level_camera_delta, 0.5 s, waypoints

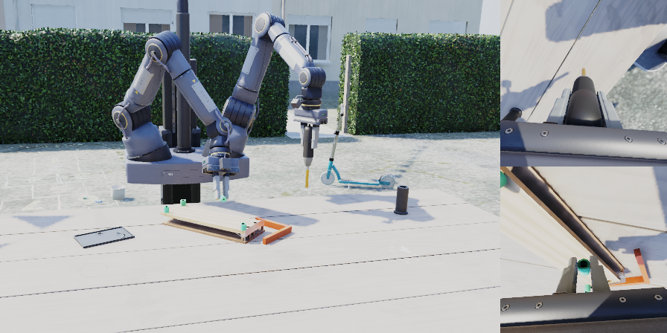R -81 451 1477, 6 88 -47, 89 17 43, 17. L 207 307 1631, 0 100 0, -69 0 72, 36. Base. Camera 538, 0 23 97, 100 -2 0

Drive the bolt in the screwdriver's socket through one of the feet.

R525501478480440532492 L500499500500500500484 B500500500
